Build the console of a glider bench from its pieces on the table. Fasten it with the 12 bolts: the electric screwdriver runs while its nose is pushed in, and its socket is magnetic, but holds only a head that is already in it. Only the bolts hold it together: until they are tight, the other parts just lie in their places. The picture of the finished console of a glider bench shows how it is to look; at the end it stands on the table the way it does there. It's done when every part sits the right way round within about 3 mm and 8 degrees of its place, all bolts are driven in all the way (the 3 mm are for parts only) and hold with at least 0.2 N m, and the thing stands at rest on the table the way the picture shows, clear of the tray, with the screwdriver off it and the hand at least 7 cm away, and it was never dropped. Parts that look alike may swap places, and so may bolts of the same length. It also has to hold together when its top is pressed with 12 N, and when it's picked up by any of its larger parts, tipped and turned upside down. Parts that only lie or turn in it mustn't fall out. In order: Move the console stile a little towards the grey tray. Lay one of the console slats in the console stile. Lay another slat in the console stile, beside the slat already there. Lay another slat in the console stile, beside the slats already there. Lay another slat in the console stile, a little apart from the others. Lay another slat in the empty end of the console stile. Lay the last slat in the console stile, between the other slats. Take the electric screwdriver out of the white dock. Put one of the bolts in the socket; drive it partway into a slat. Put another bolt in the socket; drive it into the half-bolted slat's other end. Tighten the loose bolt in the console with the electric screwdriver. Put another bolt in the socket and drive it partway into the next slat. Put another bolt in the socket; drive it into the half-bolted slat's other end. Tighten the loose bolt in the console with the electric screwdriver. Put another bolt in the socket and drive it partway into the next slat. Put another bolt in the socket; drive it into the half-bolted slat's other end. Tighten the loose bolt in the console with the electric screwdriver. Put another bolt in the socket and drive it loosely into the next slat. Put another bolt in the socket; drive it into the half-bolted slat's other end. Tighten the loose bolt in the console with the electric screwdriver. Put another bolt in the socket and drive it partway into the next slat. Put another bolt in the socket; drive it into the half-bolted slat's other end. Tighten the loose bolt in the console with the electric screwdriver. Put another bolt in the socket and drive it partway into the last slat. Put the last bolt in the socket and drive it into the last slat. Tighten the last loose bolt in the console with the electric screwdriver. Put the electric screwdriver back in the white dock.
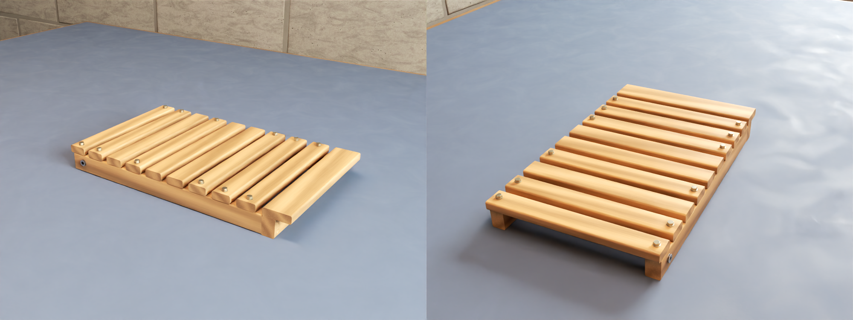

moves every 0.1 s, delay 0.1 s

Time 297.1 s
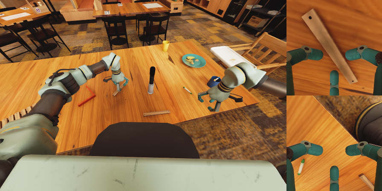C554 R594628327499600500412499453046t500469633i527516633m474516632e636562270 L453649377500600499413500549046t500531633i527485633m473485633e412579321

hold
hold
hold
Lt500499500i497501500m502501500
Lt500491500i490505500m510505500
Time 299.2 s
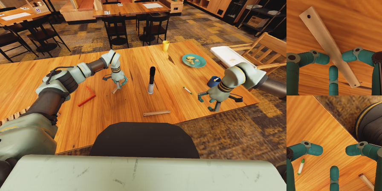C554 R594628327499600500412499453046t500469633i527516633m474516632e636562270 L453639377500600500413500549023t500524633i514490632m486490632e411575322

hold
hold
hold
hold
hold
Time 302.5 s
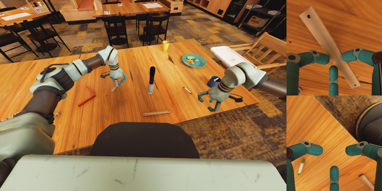C554 R594628327499600500412499453046t500469633i527516633m474516632e636562270 L448637375500600500410500544023t500524633i514490632m486490632e406573320

L446500476500482499500
L439500474500480499500
L437501474500480500500
L438501475500480500500
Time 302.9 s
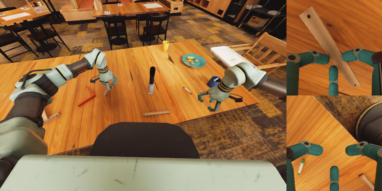C554 R595628327499600500412499453046t500469633i527516633m474516632e636562270 L431637368500600500403500525023t500524633i514490632m486490632e390574310

L439501475500480500500
L439500476500479500500
L438500476499479500500
L439500477499479500500
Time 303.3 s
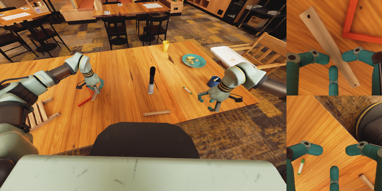C554 R595628327499600500412499453046t500469633i527516633m474516632e636562270 L408638359500600500400500499023t500524633i514490632m486490632e377574298

L439501477500480500500
L438502477500480501500
L436502477500480501500
L436501476500479500500
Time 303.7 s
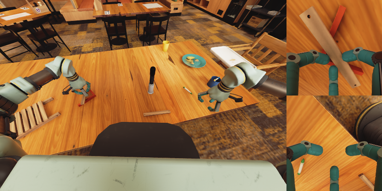C554 R595628327499600500412499453046t500469633i527516633m474516632e637562270 L390639353500600500402500478023t500524633i514490631m486490632e368572287

L437500475501479500500
L439501473500479500500
L440500473500479501500
L440499475500479500500
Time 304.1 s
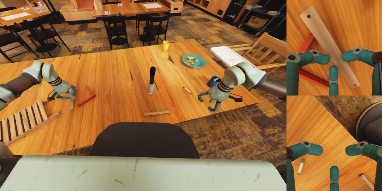C554 R595628327499600500412499453046t500469633i527516633m474516632e637562270 L370640345500600500411500455023t500524633i514490631m486490632e361570275

L441499477500480501500
L445499478501482500500
L453499481501484501500
L465499485500488501500
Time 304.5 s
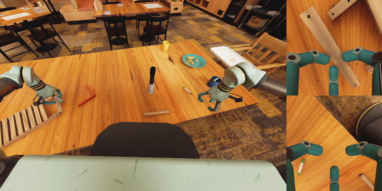C554 R595628327499600500412499453046t500469633i527516633m474516632e637562271 L351640338500600501422500437023t500524633i514490631m486490632e358568268

L478499491500492500500
L489498496
L496498498
hold
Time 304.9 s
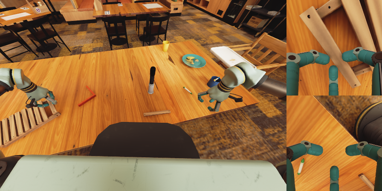C554 R595628327499600500412499453046t500469633i527516633m474516632e637562271 L345640336500600500427500432023t500524633i514490631m486490632e358567267

hold
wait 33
L500499499
L500504500
L500508501
